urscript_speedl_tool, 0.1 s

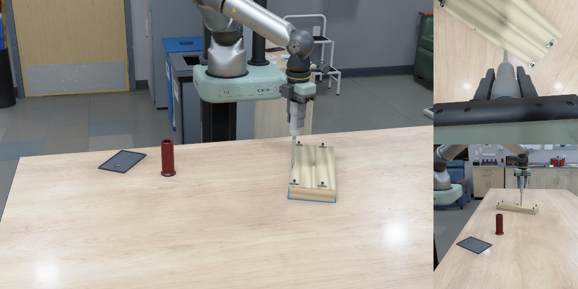R 227 572 1514, 0 100 1, 50 0 -87, 35. Base. Camera 771, 0 39 92, 100 0 0

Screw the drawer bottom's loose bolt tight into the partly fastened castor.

speedl(in_tool([0.021, -0.001, -0.020, 0.00, 0.00, 0.00]), a=5)
rq_move(197)
set_base([0.000, 0.000, 0.00])
